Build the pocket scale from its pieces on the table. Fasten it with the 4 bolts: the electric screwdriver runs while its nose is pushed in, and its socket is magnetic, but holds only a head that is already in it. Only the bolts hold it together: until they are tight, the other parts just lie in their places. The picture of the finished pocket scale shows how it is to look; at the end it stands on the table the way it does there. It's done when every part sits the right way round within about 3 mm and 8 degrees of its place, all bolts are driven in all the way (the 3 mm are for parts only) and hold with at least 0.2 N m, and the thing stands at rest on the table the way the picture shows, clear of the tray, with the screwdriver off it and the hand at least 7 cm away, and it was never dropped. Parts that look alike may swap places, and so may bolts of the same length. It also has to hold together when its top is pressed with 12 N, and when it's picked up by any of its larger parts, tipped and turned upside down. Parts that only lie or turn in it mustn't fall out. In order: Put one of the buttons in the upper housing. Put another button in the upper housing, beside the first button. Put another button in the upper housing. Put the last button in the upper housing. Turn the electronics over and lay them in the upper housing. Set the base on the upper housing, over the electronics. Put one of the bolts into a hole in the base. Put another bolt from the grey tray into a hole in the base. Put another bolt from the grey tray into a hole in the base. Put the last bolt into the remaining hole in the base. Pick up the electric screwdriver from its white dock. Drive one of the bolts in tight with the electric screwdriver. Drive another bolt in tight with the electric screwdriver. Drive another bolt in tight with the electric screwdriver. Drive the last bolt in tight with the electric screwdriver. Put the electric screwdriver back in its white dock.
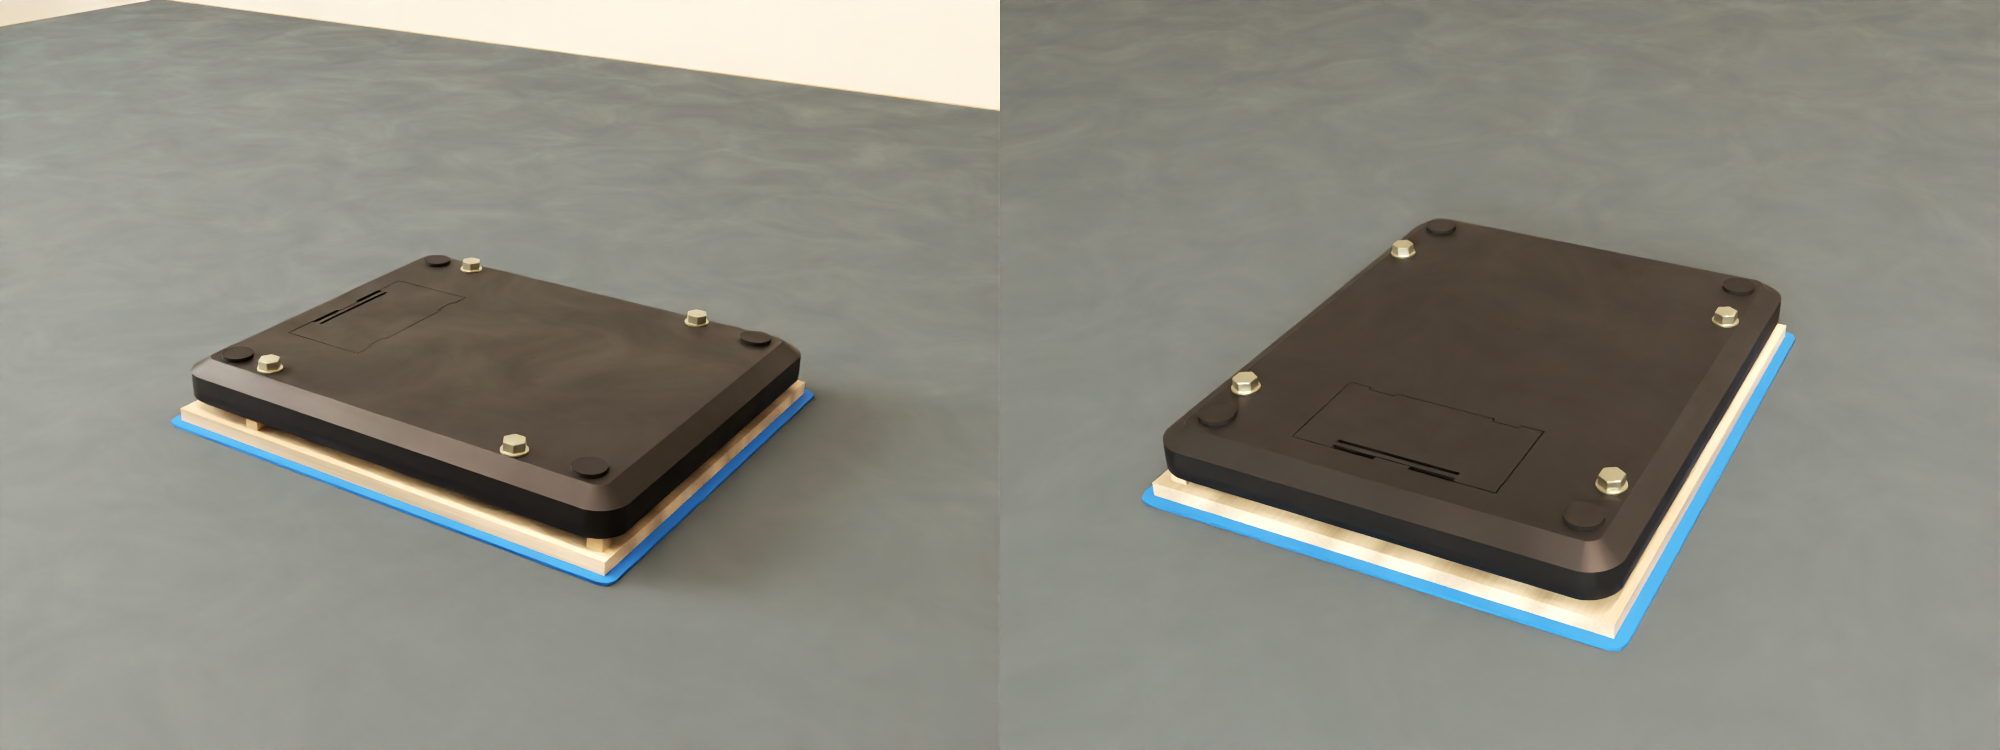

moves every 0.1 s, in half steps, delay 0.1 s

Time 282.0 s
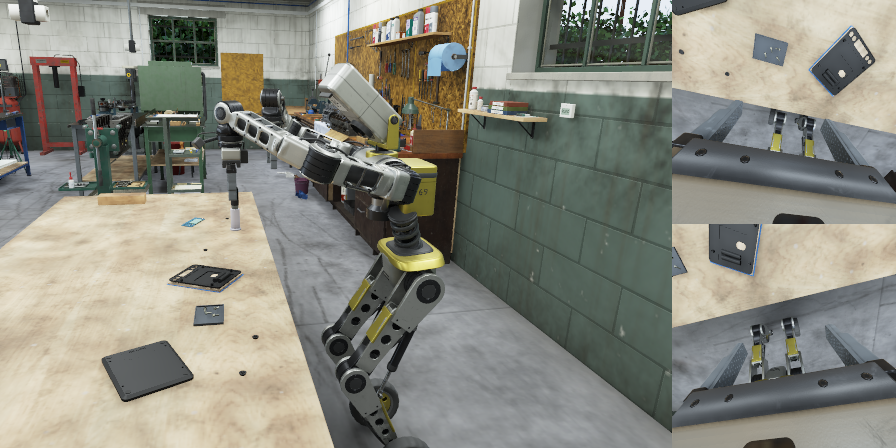C516 R445573678500600500477500597110e454550742 L428579593500600500477500597110e489551564

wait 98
R499500498 L501500497 B507500506
R498500490500496500500 L508500488500496500500 B520500516
R495502476500494500500 L513502473500494500500 B531501525
R493504473502494499500 L512504471502494499500 B531501526
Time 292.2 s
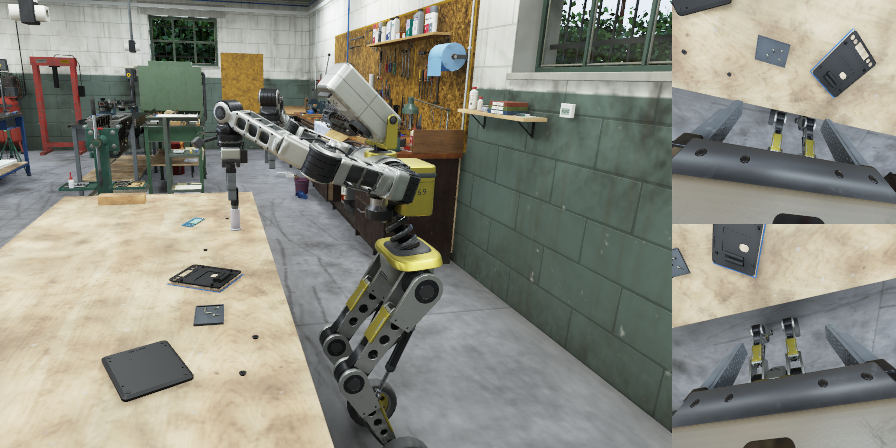C516 R442572675500600499474501597110e449550738 L428579589500600500474500597110e488551561

R499500487 B520500517
R503496514498502501500 L496496512500502500500 B509500500
R505496539498510501500 L478496541498510501500 B508500479
R504500552500514500500 L460500560498514501500 B516499460
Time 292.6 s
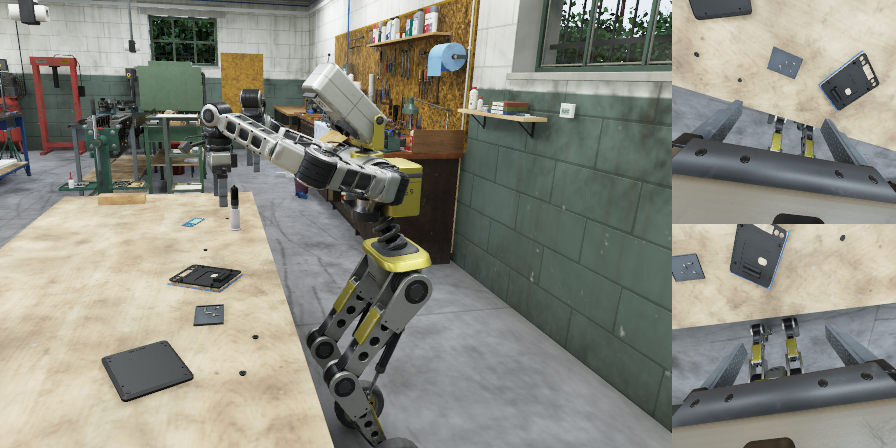C516 R432573664500600500468500595110e436550729 L423579578500600501468499595110e486552554

R503504555500516500500e520500554 L453504565499516498500 B524499446
R504502548499514498500 L463502558499514498500 B528499441
R508500531500510500500 L482500540500510500500 B527499443
R506500508 L496500510 B522499453
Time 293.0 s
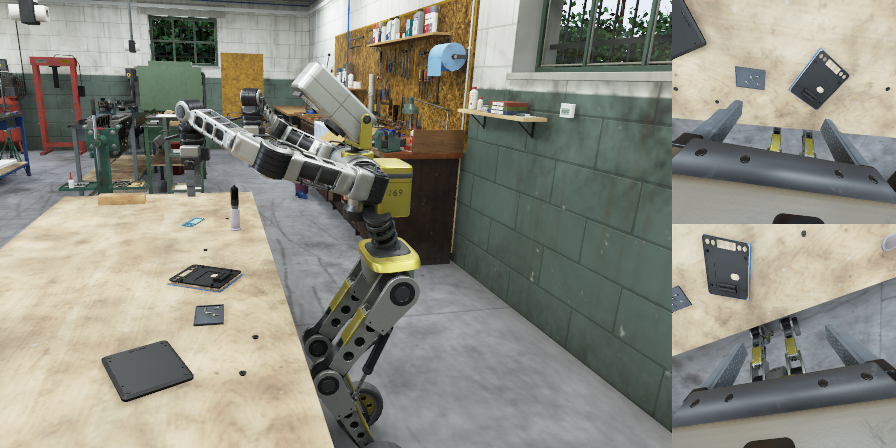C516 R427573687500600499493501600110e443551750 L398579606501600500493500600110e455550572

R497500486500496500500 L506500482501496502500 B514499470
R489498468500490500500 L518498454501490502500
R486498456500486500500 L523498441501486502500
R490498459500488500500 L521500446500488500500
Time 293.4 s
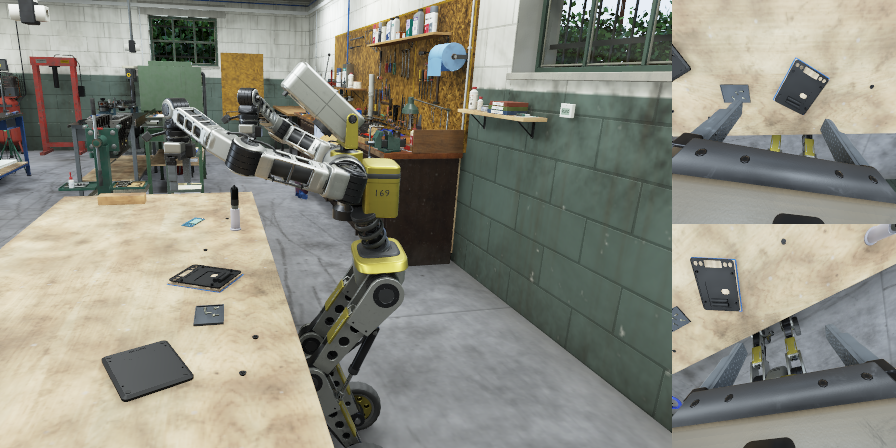C516 R423573695500600499501501600110e444551755 L387579616500600500501500600110e441550576

R493500477500492500500 L511500469
R495502493 L504500490500498500500
L501500497500498500500
hold
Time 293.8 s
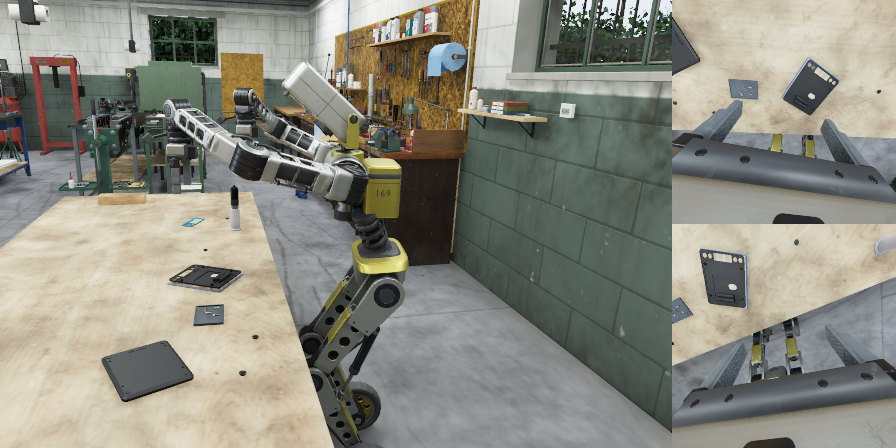C516 R422573689500600499494501600110e441550750 L391579608500600500495500600110e445551569

L500500500
R500500500
hold
L500500500
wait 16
L498502505504500500500
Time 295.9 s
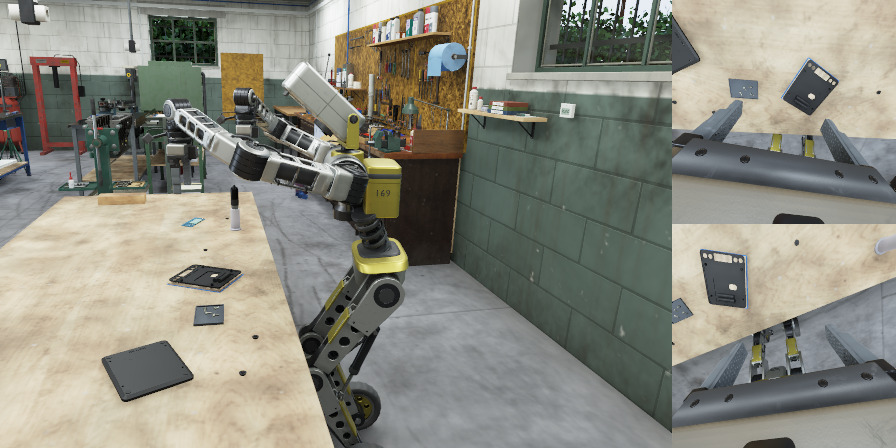C516 R422573689500600499494501600110e441550750 L391579608500600500494500600110e445551569

L498506512511498500500
L497508519515496500500e503506490
L496510528522496502500
L497510534527494502500e505508487
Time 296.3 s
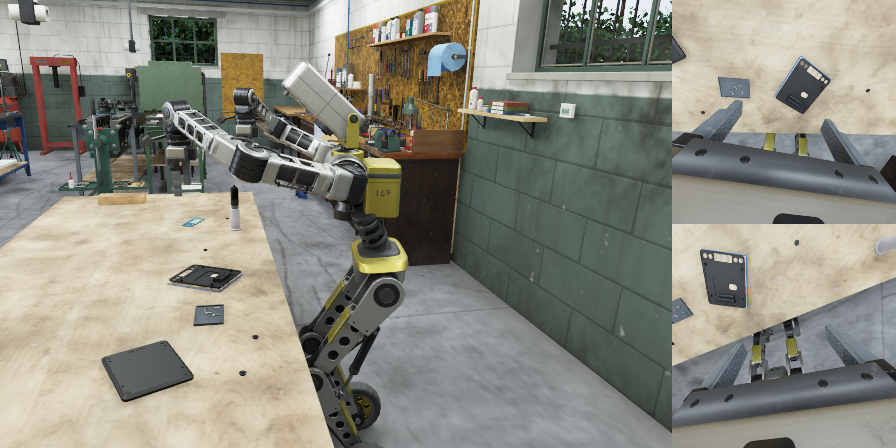C516 R422573689500600499494501600110e441550750 L390580611500600509493491599110e445552568

L494510539532490500500
L495502545539488499500e508512482
L494498550544486497500
L496492554550482495500e511516474
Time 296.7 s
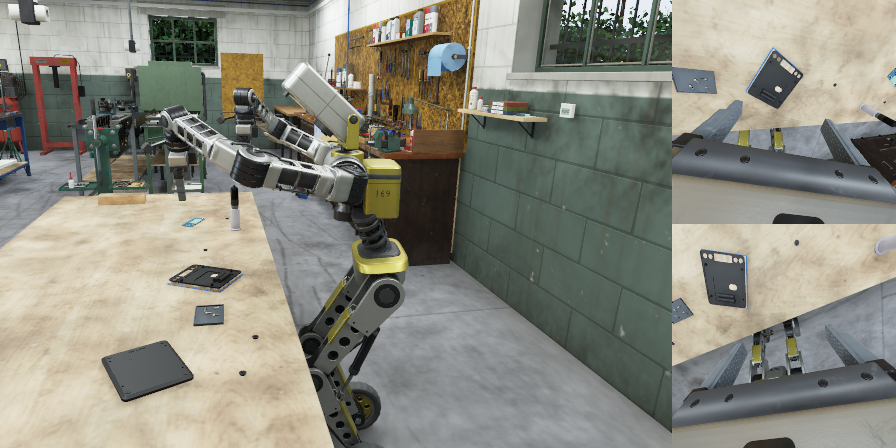C516 R422573689500600499494501600110e441550750 L389582618498595530487470595110e446555565

L492484555555478492500
L489470552559474491500e516520472
L487460547564470487500e518520471
L482446540566464482500e519520468
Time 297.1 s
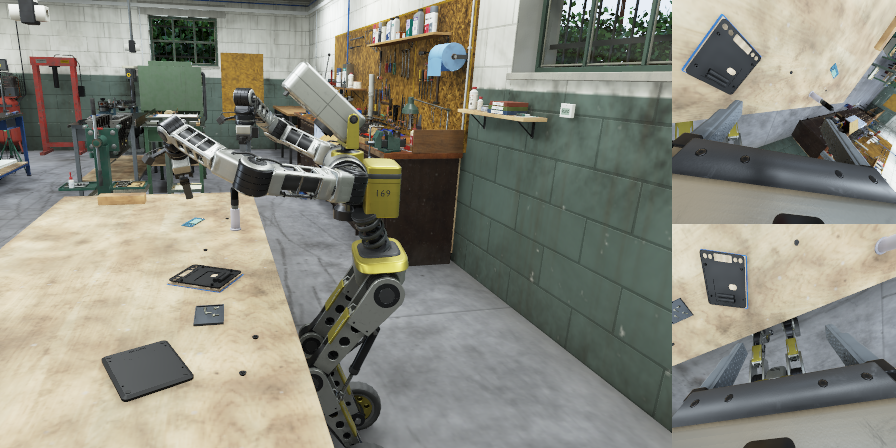C516 R422573689500600499494501600110e441550750 L387577631494573568468434568110e448559560

L475438528570460476500e519524468
L466430512573458472500e521524468
L457430490574456465500e526528468
L448428467577452460500e528526467
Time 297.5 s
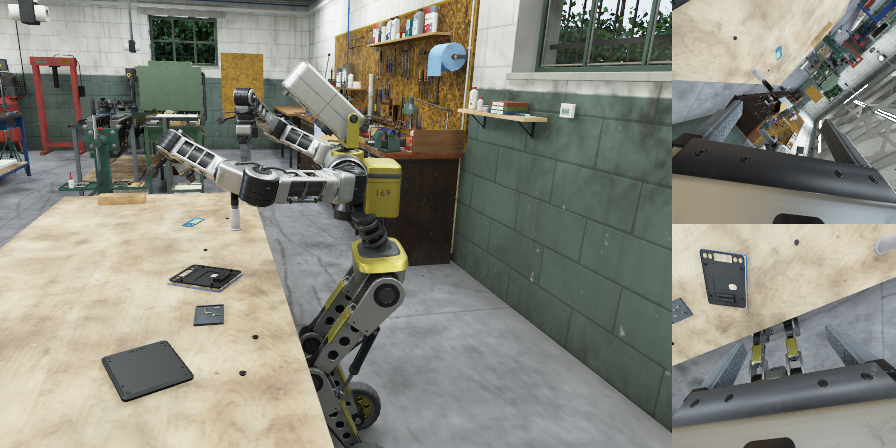C516 R422573689500600499494501600110e441550750 L381563636480533592441421515110e453564553

L438438443577450456500e530528468
L431448420578446453500
L428470398578446447500e535526469
Re500500500 L426490377578444442500
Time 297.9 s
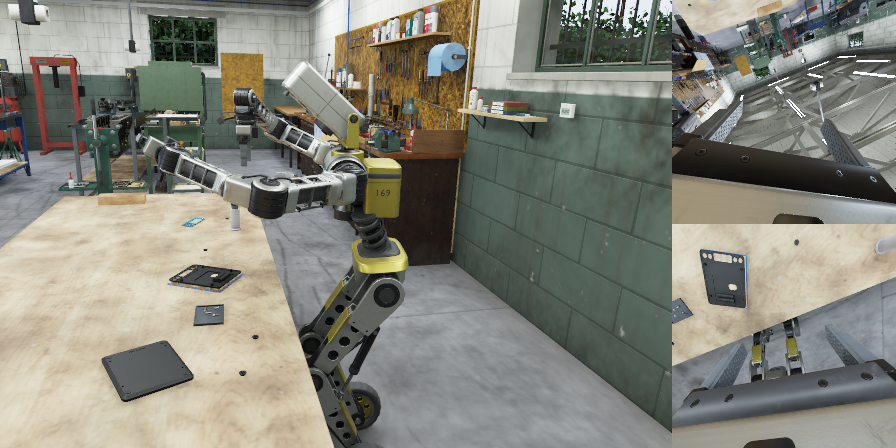C516 R422573689500600499494501600110e441550750 L368551622449492585425455451110e459570546

L432518361577442440500e538520471
Re501506497 L442550353576442438500
L457572347574442437500
L473604349570444434500e540514475
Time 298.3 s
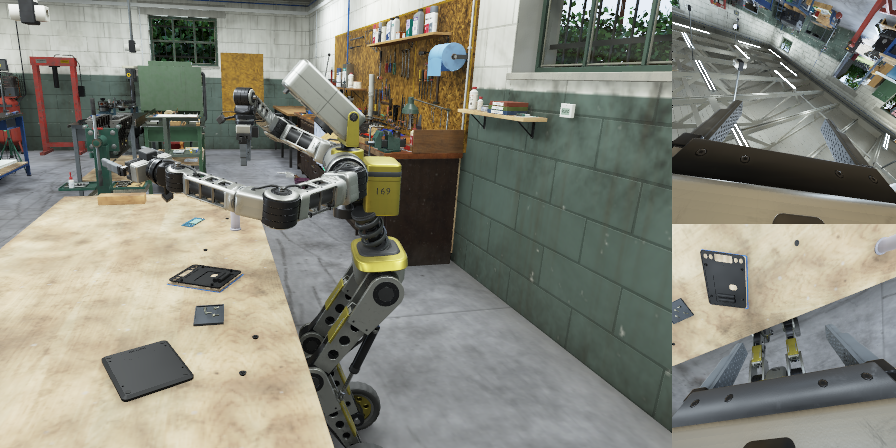C516 R421573689500600499494501600110e441549751 L355554597417483554444517419110e467574540

L495616355568444433500
L520640369563444431500e541510479
L545646382559444433500
L567652395554444432500
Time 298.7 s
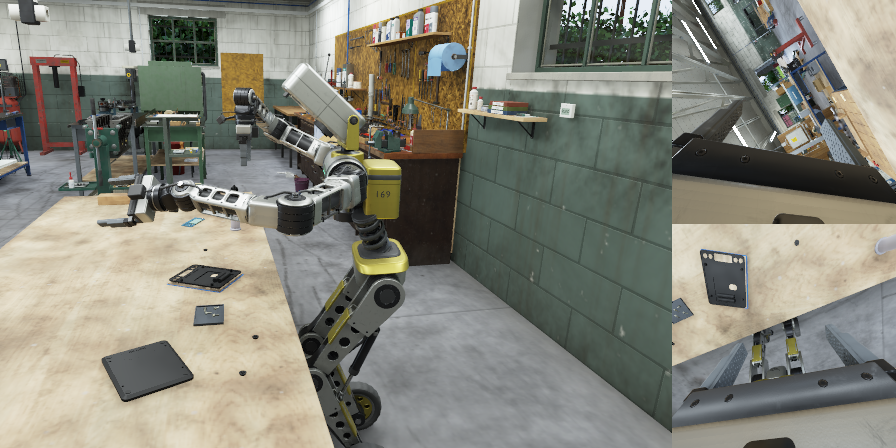C516 R422573689500600499494501600110e441550750 L354579566402513513501572430110e476576535

L589644390544444432500
L613632365529444434500
L638612340517446435500
L656590339512454435500
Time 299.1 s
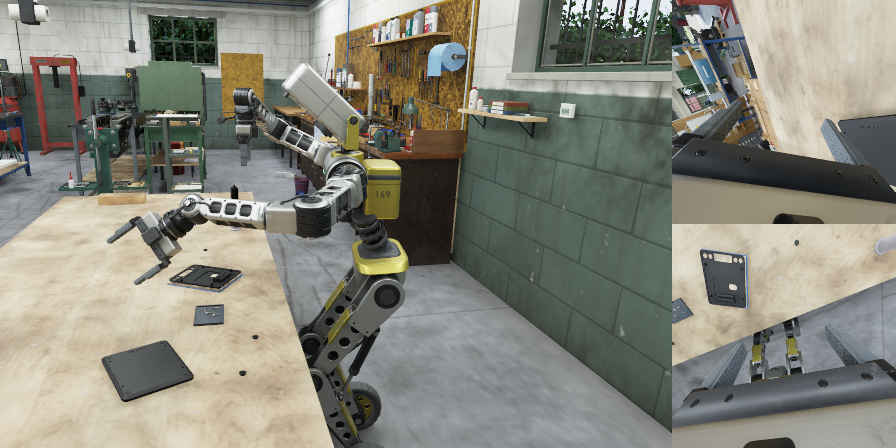C516 R422573689500600499494501600110e441550750 L376613536424563483565571473110e486577531

L666570363514462438500
L666554393518468445500
L659538420521472450500
L645524443521478457500
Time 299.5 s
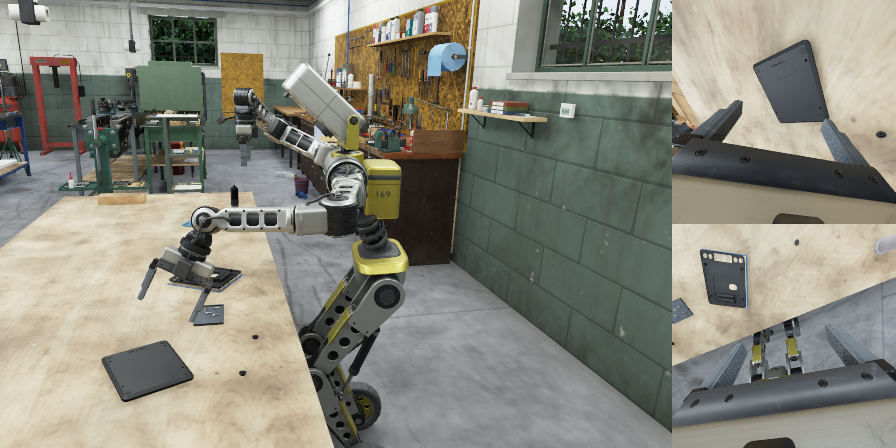C516 R422573689500600499494501600110e441550750 L411628510464590477593537502110e501575528

L629514462522484465500
L613506475523486471500e541482500
L595500485521490476500
L576498490518492482500
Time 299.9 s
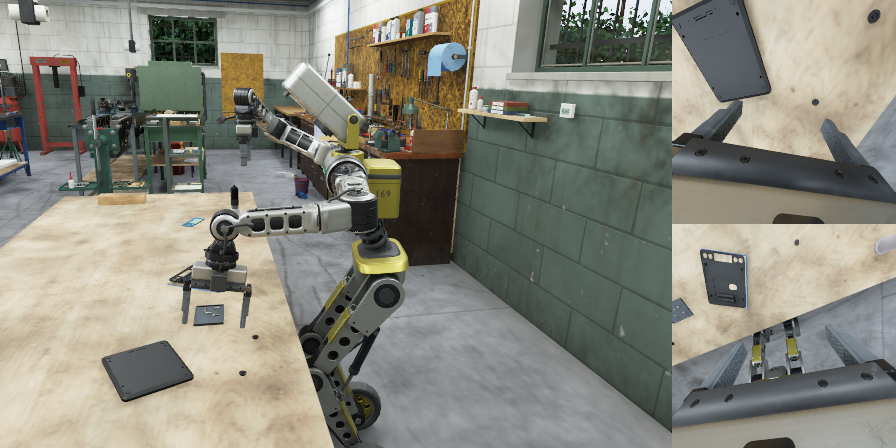C516 R422573689500600499494501600110e441550750 L437630503490599490598512518110e512572528

L559496495514494486500
L540496499509496490500
L523496499506498493500
hold
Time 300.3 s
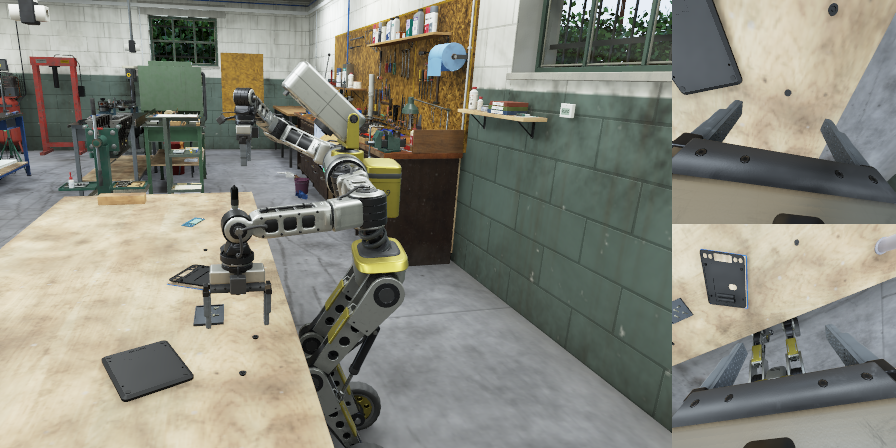C516 R422573689500600499494501600110e441550750 L449630502499600499597501522110e517570528

L502500499
hold
hold
hold
L498500501
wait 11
L500500500500502500460
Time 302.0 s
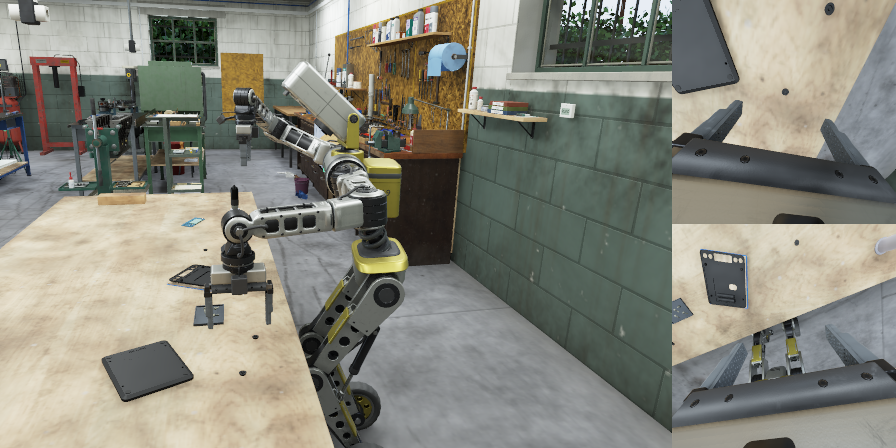C516 R422573689500600499494501600110e441550750 L449629502500600500597500522110e517570528

L500496500500510500460
L502494499500522500460
L503528501500534500460
L502574504502544499460
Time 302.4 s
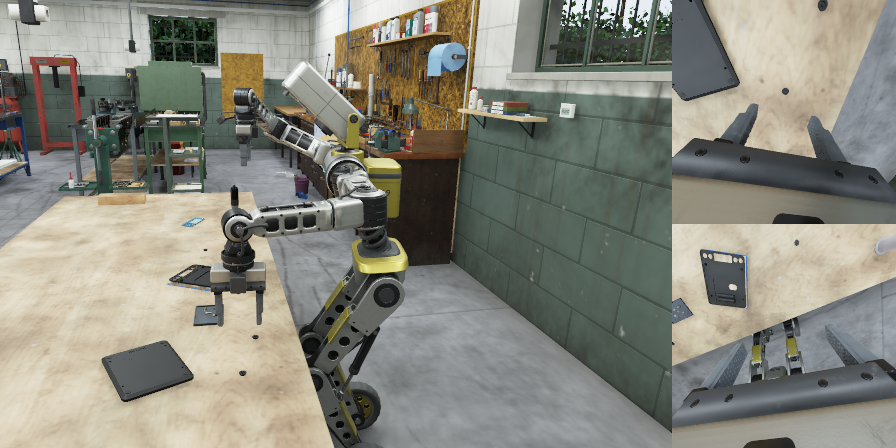C516 R422573689500600499494501600110e441550750 L449629502499600500599501511070e517570528

L500596504502546499460
L501594502500544500460
L502580499500530500465
L502564499500516500500
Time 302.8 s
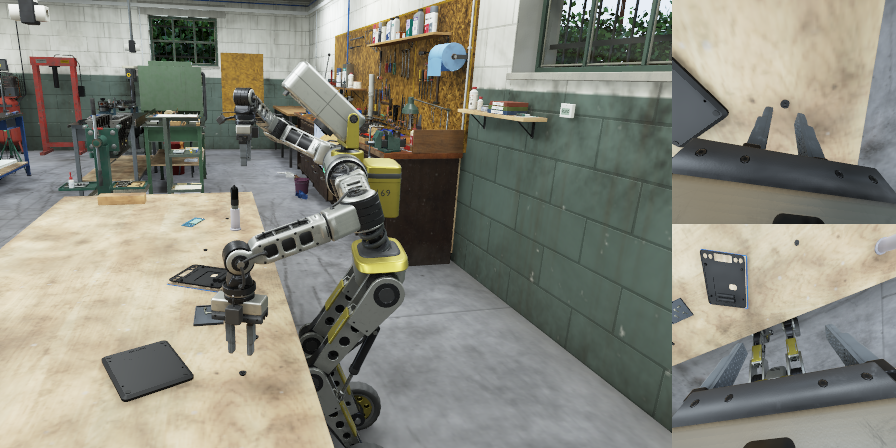C516 R422573689500600499494501600110e441550750 L449649503500600501598500479029e514571528

L501548497
L500536500
L500526500
L500520500
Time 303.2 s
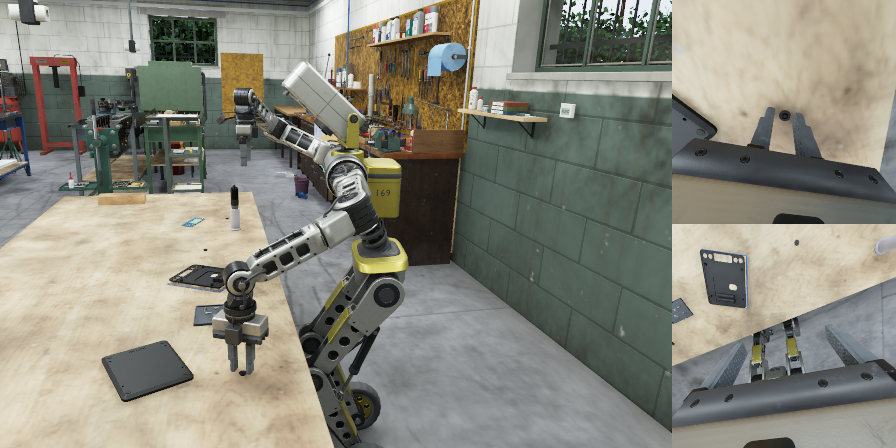C516 R422573689500600499494501600110e441550750 L450658502500600501597500475027e510573528

hold
hold
L500506500
hold
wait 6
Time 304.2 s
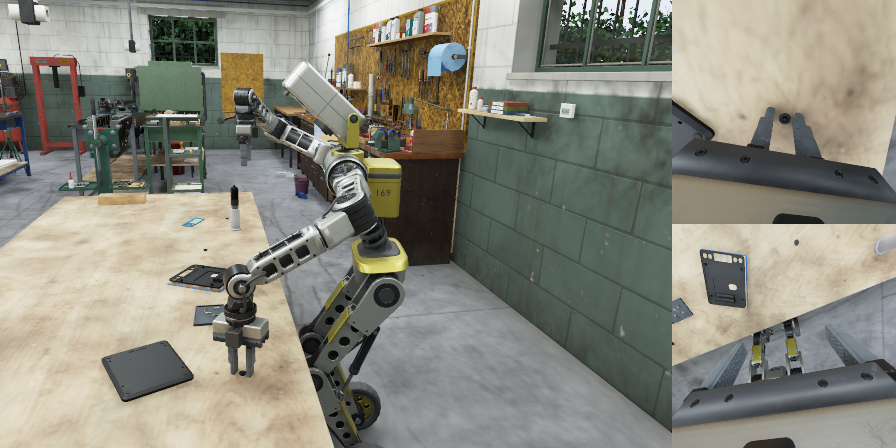C516 R422573689500600499494501600110e441550750 L450660502500600500597500475026e510573528

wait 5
L499504498
L501500497500502500500
L501496497
hold
hold
L500500500500500500490
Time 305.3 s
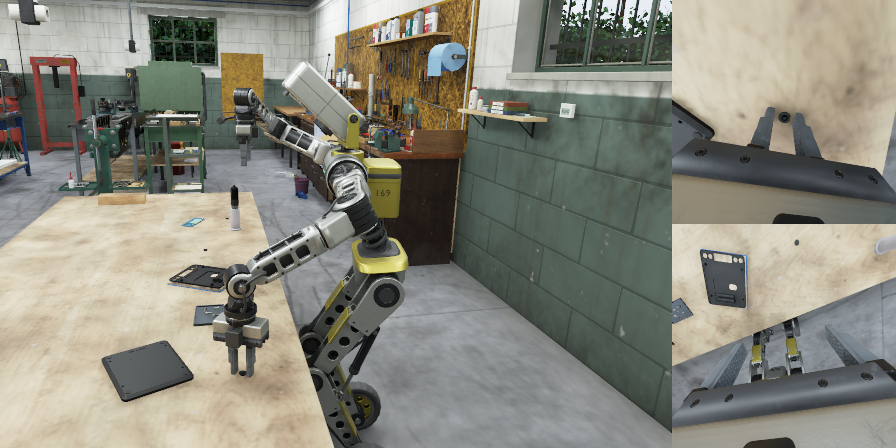C516 R422573689500600499494501600110e441550750 L450659502500600500597500475027e510573527

hold
L500500500
hold
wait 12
L500500500500500500494
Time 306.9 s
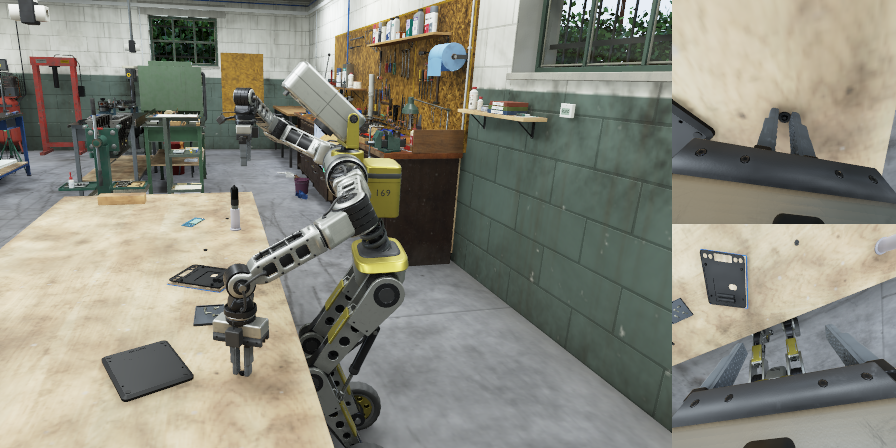C516 R422573689500600499494501600110e441550750 L450659502500600500597500475017e510573528

hold
L500500500500500500494
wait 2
L500490500
L500476500
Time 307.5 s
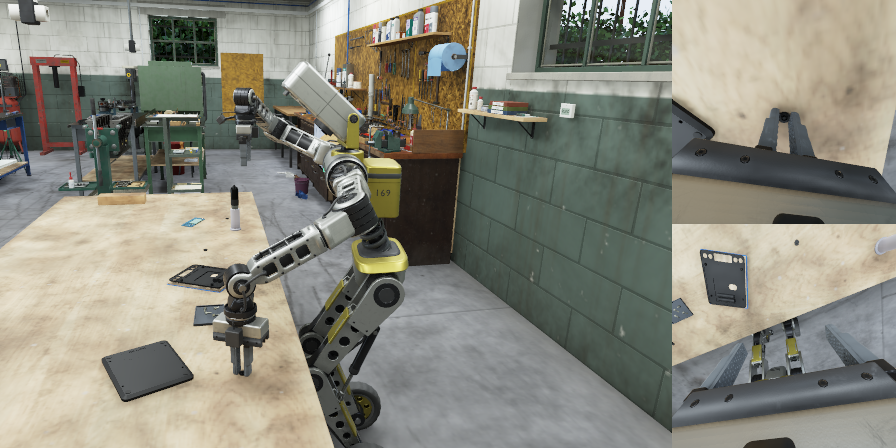C516 R422573689500600499494501600110e441550750 L450659502500600500597500475015e510573528

L500476500
L500488500
hold
L500500500
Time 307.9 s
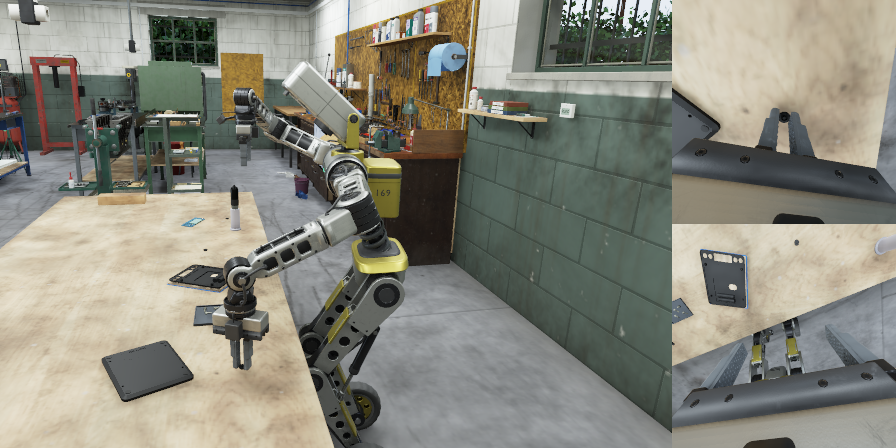C516 R422573689500600499494501600110e441550750 L450655502500600500597500475015e511572528

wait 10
L499490503
L498468505
L489456520
L470458547
